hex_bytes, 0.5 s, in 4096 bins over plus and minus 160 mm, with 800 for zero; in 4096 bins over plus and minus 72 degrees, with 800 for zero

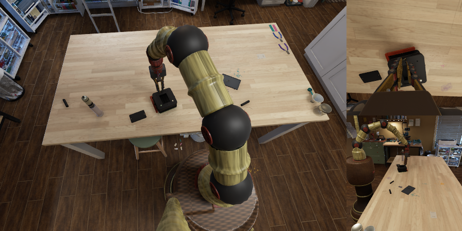R -82 853 588, 3 99 -10, 98 -1 21, 13. Base. Camera 965, 0 91 42, 100 0 0

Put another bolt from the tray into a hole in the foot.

82580A7FA8C0782D04E61800800800
